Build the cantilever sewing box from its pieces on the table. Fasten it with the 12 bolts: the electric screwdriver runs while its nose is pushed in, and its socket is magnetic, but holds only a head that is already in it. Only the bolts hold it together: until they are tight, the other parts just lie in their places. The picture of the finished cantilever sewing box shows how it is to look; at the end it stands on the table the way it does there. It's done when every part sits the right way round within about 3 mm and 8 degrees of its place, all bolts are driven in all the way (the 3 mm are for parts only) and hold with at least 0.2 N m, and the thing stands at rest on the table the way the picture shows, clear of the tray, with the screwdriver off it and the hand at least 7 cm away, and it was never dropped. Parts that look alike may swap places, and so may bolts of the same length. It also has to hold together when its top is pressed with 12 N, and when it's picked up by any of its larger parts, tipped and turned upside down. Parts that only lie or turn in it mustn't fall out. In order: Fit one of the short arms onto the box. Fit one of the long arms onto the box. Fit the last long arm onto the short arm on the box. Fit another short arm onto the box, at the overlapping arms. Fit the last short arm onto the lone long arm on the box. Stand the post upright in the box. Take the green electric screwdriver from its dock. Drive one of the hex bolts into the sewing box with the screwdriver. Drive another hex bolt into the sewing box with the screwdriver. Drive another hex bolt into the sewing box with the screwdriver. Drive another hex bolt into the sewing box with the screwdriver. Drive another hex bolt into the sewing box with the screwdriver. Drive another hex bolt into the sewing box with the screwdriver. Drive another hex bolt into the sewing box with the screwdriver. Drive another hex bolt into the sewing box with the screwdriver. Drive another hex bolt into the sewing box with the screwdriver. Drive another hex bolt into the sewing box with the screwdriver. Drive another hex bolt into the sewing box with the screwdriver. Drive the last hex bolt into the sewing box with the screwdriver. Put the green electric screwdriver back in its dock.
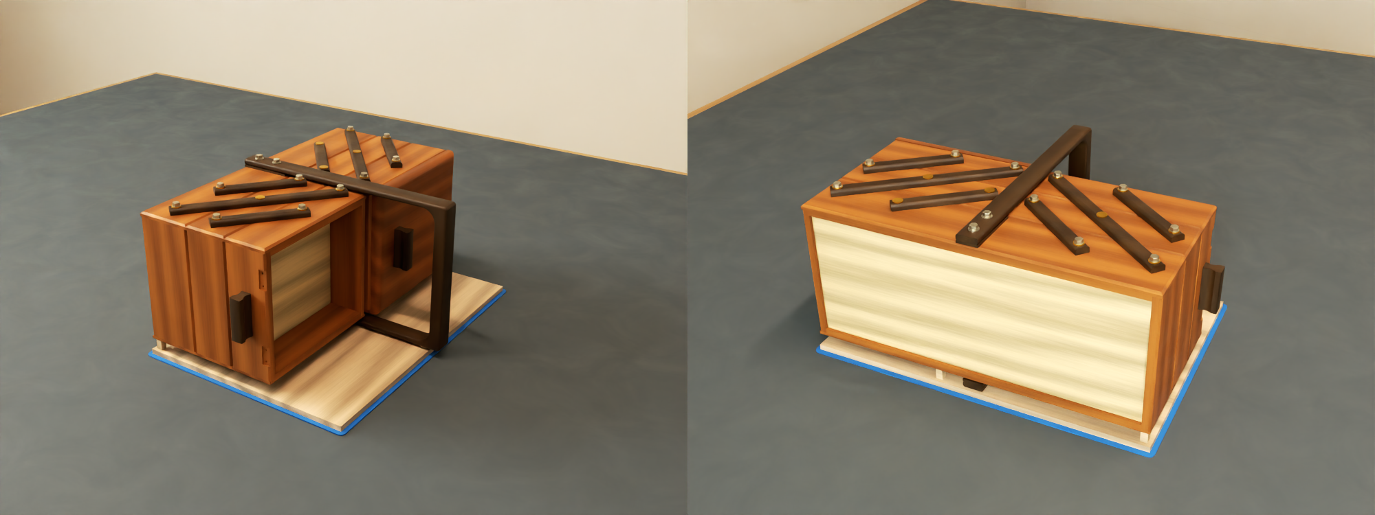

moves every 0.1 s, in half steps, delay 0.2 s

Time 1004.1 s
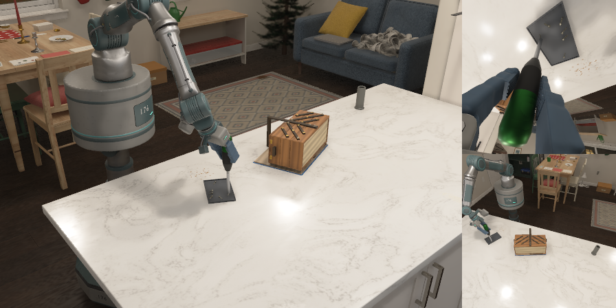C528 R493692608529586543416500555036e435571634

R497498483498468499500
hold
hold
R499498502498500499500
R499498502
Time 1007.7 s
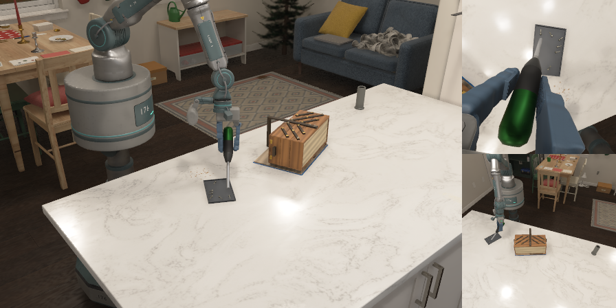C528 R490699632500596473400500500036e453552670

R491512518483494500500
R491512518483494500500
R491512518480492497500
R486518519477492498500
R485524521472490497500
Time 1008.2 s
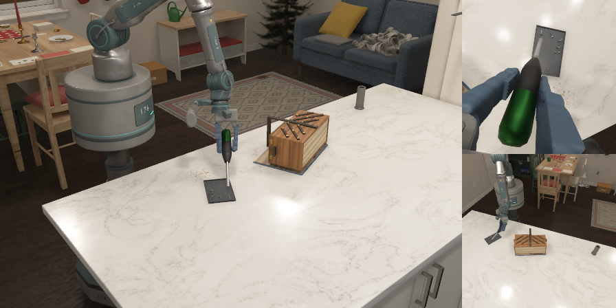C528 R488703636502591458400500494036e458555676

R482530521468488496500
R481534523465488497500
R485534514471490496500
R490532500482492497500
R494524491492496497500
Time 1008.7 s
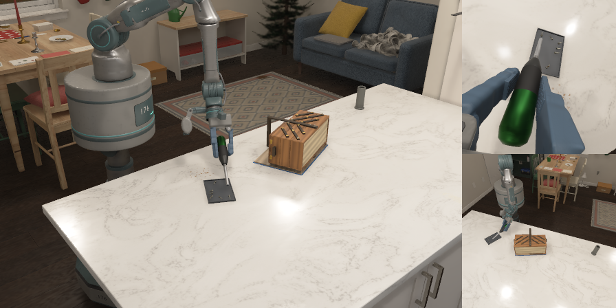C528 R485712640510577437401500484036e468568684

R496510492
hold
hold
hold
hold
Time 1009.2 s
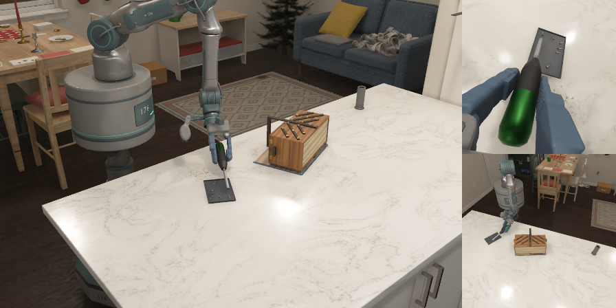C528 R484715639512575435402500483036e470572684

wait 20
R499500494
R501504486
R501506481
R501506481
R500506483
R500504483
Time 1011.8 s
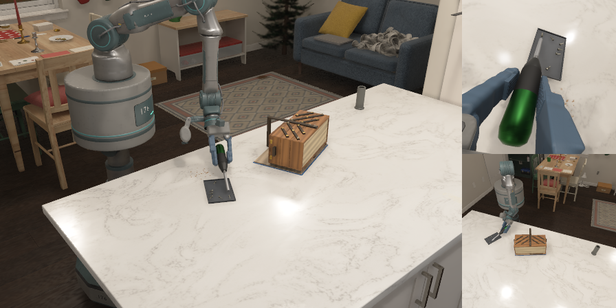C528 R485717636512575435401500483036e470574681

R502500484
R502498484
R500498483
R500498483
R501496488
